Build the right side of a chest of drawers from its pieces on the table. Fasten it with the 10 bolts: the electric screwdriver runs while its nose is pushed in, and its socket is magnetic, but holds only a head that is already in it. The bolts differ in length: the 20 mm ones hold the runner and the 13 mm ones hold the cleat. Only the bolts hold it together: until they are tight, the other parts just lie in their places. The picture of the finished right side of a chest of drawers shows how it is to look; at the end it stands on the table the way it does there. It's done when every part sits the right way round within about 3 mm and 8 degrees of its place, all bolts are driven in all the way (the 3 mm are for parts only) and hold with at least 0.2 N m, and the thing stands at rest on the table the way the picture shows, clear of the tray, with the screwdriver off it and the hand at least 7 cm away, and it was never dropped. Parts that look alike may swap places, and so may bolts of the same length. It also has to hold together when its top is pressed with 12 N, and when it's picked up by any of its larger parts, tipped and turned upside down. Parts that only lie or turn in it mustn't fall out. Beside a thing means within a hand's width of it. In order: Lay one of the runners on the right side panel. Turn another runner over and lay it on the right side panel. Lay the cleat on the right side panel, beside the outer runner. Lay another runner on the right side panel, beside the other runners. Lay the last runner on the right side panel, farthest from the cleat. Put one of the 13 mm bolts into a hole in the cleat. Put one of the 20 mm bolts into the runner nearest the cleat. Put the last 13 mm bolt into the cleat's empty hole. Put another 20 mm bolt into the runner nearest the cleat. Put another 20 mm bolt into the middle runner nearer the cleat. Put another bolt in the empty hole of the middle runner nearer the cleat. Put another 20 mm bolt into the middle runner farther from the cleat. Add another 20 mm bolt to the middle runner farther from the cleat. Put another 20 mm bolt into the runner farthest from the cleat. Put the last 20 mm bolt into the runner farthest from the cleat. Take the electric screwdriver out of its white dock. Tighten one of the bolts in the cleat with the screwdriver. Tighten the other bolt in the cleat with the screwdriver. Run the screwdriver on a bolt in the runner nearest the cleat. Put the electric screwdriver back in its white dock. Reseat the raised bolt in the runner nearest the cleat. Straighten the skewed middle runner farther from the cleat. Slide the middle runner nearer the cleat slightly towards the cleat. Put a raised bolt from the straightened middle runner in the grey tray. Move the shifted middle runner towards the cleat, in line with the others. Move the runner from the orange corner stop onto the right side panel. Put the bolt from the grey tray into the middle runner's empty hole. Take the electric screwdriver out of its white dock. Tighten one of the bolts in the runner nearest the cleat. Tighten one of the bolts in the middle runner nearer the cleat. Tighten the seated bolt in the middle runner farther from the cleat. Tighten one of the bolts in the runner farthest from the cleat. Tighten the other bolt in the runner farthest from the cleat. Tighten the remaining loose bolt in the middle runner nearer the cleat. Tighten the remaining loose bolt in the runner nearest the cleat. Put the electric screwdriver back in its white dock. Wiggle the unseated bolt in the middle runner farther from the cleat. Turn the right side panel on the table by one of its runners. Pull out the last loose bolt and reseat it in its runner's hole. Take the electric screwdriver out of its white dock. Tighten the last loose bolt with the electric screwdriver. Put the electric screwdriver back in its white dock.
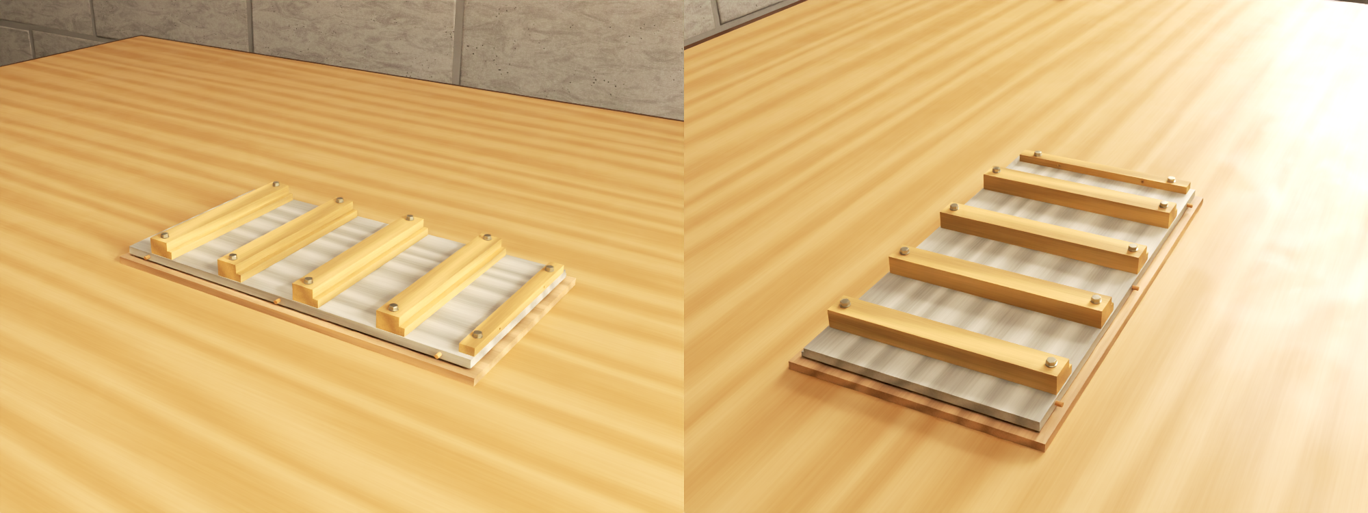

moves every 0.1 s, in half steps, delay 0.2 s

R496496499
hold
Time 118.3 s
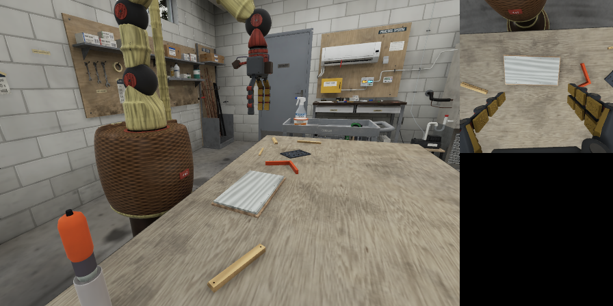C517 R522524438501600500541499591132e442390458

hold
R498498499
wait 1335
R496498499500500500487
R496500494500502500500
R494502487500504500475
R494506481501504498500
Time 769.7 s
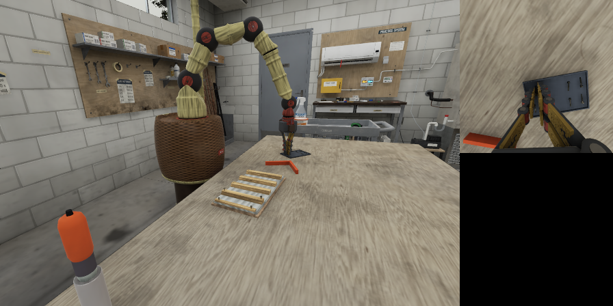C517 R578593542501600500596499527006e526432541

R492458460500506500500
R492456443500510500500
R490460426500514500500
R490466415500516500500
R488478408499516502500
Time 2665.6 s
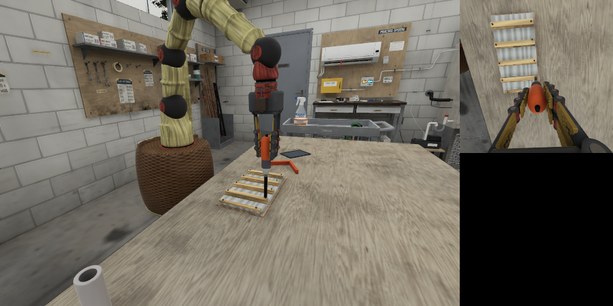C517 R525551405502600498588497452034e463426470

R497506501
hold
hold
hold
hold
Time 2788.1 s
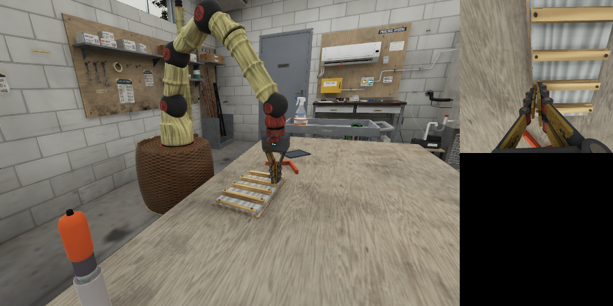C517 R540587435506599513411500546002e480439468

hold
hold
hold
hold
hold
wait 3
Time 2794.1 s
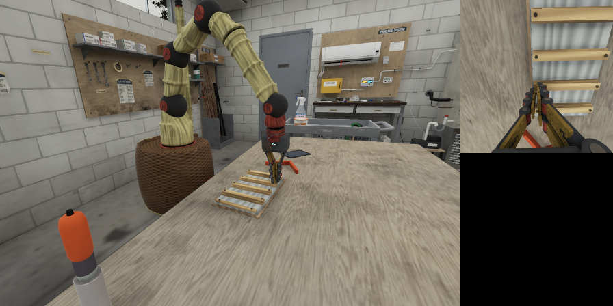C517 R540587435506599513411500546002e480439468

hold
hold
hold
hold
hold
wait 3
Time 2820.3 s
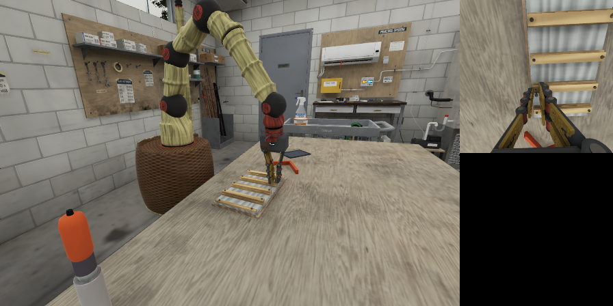C517 R539586434507599513412499548010e479438468

hold
hold
hold
hold
R499494502
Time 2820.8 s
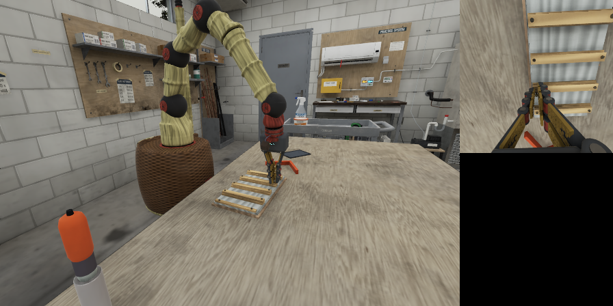C517 R539586434507599513412499548006e479438468

hold
hold
R500492500
R498492499
hold
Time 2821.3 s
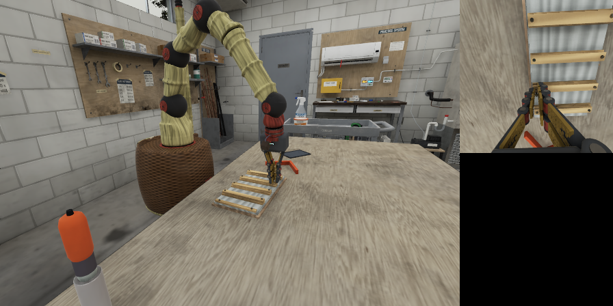C517 R539586434507599513412499548006e479438468

R497494501
hold
hold
hold
hold
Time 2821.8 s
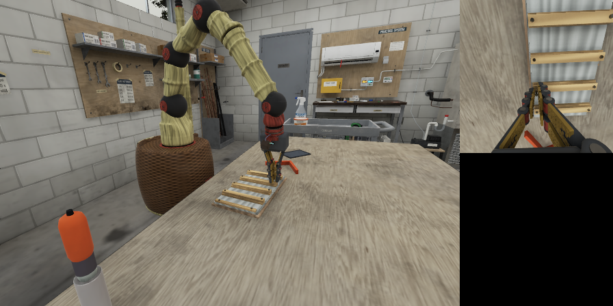C517 R539586434507599513412499548006e479438468

hold
hold
hold
hold
hold
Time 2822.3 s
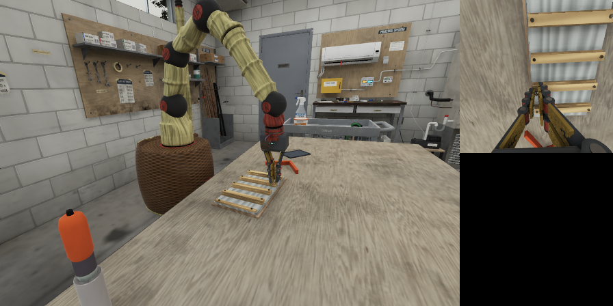C517 R539586434507599513412499548006e479438468

hold
hold
hold
hold
hold
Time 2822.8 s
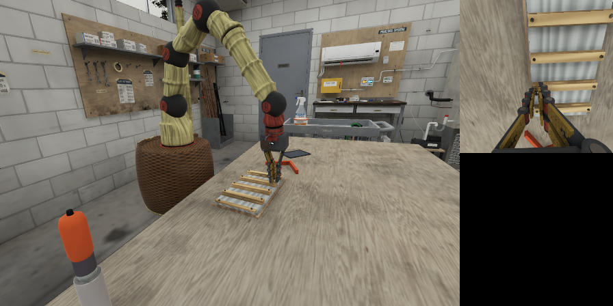C517 R539586434507599513412499548006e479438468

hold
hold
hold
hold
hold
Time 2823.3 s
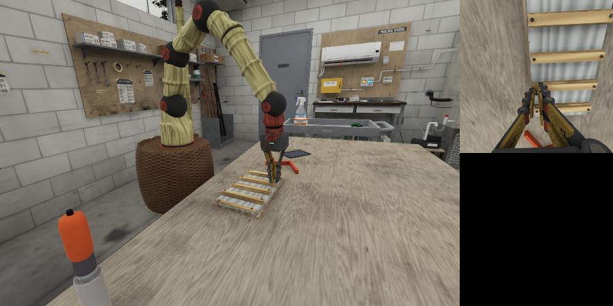C517 R539586434507599513412499548007e479438468

hold
hold
hold
hold
hold
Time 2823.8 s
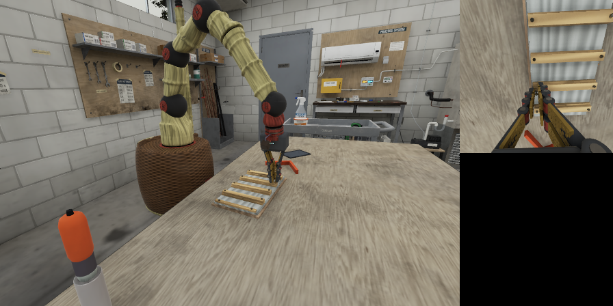C517 R539585434507599513412499548006e479438468

hold
R498496499500500500505
hold
hold
hold
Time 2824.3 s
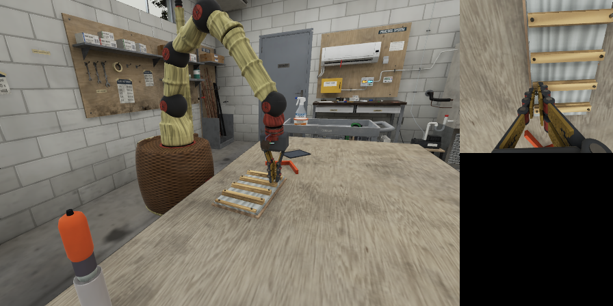C517 R539585434507599513412499548006e479438468

hold
R497498501
hold
hold
hold
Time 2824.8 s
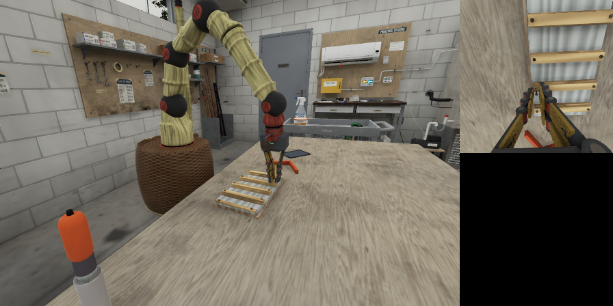C517 R539585434507599513412499548012e479438468

hold
hold
hold
hold
hold
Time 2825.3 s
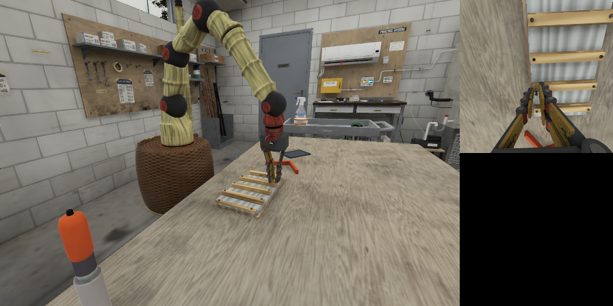C517 R539586434507599513412499548012e479438468

hold
hold
hold
hold
hold
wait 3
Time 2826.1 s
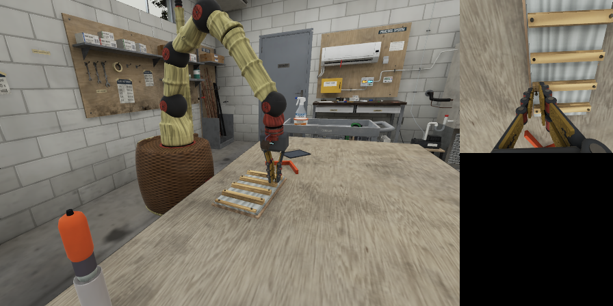C517 R539586434507599513412499548012e479438468

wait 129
R498498499
R498500499
R498502499
hold
R497498501
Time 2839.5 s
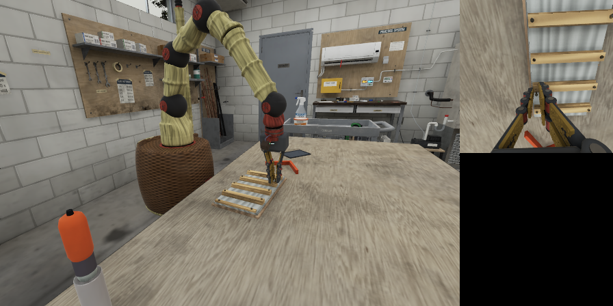C517 R539586434507599514412499548012e479438468

R497498501
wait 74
R499496502500500500503
R499498502
hold
R497500501500500500497
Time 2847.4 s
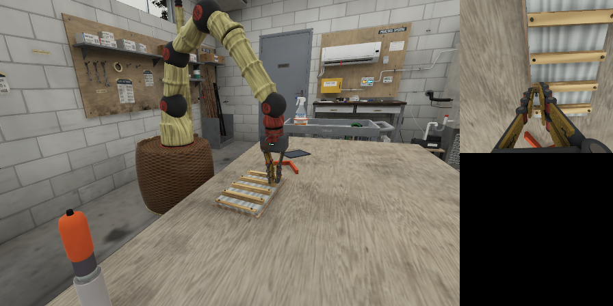C517 R539586434507599514412499548012e479439468

R498498499500500500486
hold
hold
hold
hold
hold
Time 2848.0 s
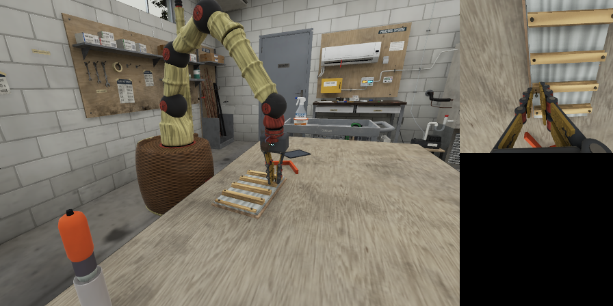C517 R539587434506599514412499548015e480439467

hold
hold
hold
hold
hold
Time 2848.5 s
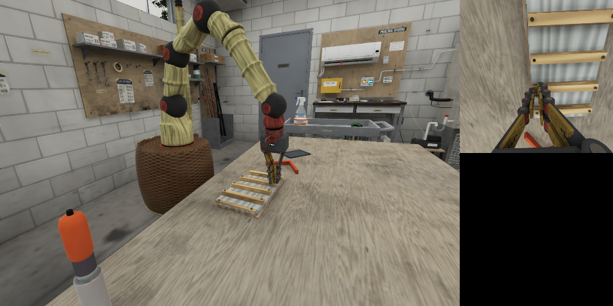C517 R539587434506599514412499548006e480439467

R497498501501500498500
R497498501503500497500
R497496501506500496500
R498496499510500495500
R496496499510500495500
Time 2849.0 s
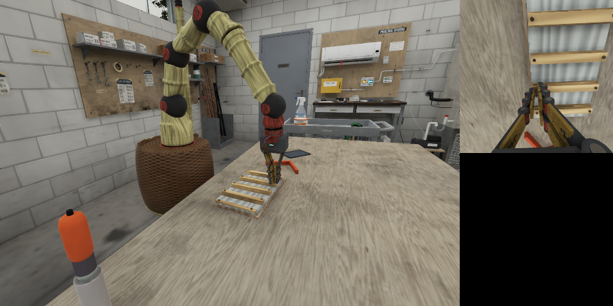C517 R539587434507599514412500548006e479439467

R497496497511500494500
R496496499512500492500
R496496499512500492500
R496496499511500494500
R496496499511500494500
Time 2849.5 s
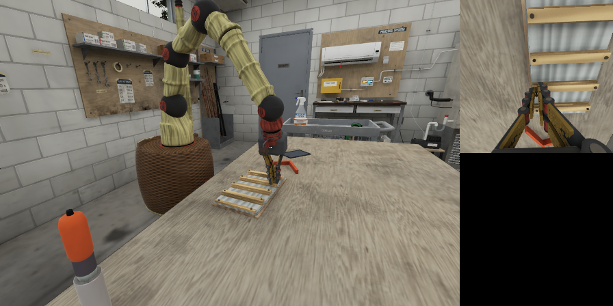C517 R538587433512597523412499548006e478440463

R499496497511500494500
R499496497512500492500
R499496497509500493500
R497498501506500496500
R497498501
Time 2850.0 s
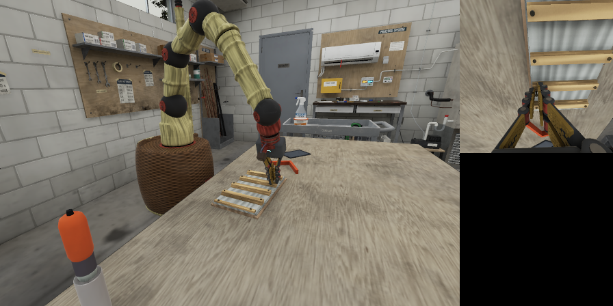C517 R538587432518593533412500548006e477443459

hold
hold
hold
hold
hold
